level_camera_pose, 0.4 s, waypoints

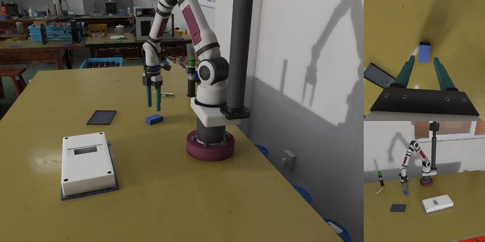R -118 470 1204, 0 100 0, 65 1 -76, 51. Camera 1303, 0 41 91, 100 0 0
R471617551500600500565501424051

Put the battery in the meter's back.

R471628551500600500566500425051
